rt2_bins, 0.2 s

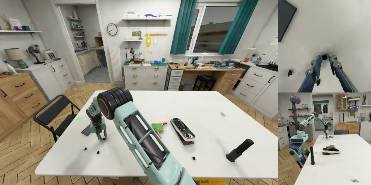R 425 427 28, 0 -1 -100, 42 -91 0, 25. Base. Head 1 33. Camera 9 136 725, 84 1 -54, 1 -100 0

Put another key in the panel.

0 128 128 128 128 128 126 238 128 128 128 128 128
